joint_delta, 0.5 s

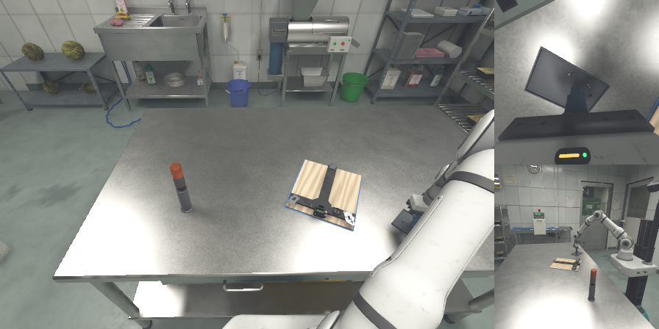R joints 46 47 94 0 39 147, 464 -421 24, 0 0 -100, 24 97 0, 0. Torso joints 455. Base. Head 0 43. Camera 6 151 731, 73 1 -69, 1 -100 0

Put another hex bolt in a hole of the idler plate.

R502490506503503496503 B500500500
